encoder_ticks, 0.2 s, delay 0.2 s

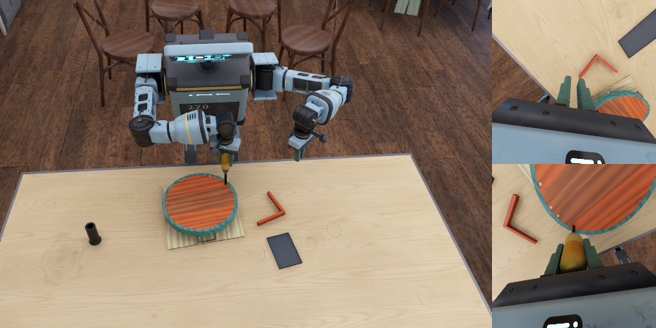R joints 118 5 -82 97 -89 98 -71, 422 51 208, 0 0 -100, -30 -96 0, 35. L joints 132 64 -90 110 100 -100 -88, 461 340 256, 0 0 -100, 71 -71 0, 13. Torso joints 393. Base. Camera 1692 -21 1495, -69 8 -71, 10 100 3
3395,2111,1117,3151,1040,3165,1236,35,3550,2778,1025,3299,3185,912,1043,13,393,0,0,2048

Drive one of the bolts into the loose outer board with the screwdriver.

3414,2122,1139,3168,1064,3182,1245,20,3551,2779,1026,3301,3186,911,1045,13,393,0,0,2048
